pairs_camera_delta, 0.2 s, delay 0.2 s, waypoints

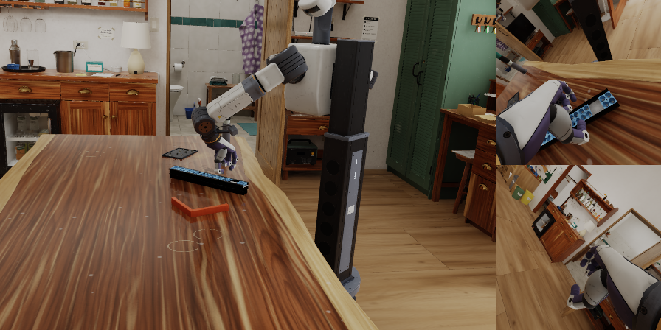R 159 -484 2693, -30 70 64, -65 -65 40, 26, tips 16 19 106, 17 76 107, 6 44 74, -10 40 66, -21 39 60. L -74 28 1743, 1 97 23, -52 20 -83, 26, tips 16 -18 106, 16 -75 108, 6 -43 74, -10 -40 66, -21 -39 59. Base. Camera 574, 5 -96 -28

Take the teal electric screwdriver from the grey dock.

R: position x=+1 y=+1 z=+0 grip=+1 thumb thumb_x=+0 thumb_y=+1 thumb_z=+0 middle middle_x=+0 middle_y=+0 middle_z=-1 ring ring_x=+0 ring_y=+1 ring_z=+0 little little_x=+0 little_y=+0 little_z=+0 | L: position x=+1 y=-19 z=-6 rotation rx=+0.3 ry=-0.2 rz=+0.4 thumb thumb_x=+0 thumb_y=+0 thumb_z=+0 index index_x=+0 index_y=+0 index_z=-1 middle middle_x=+0 middle_y=+0 middle_z=+0 ring ring_x=+0 ring_y=+0 ring_z=+0 little little_x=+0 little_y=+0 little_z=-1 | base forward=+1 left=-1 turn_left=+0.0
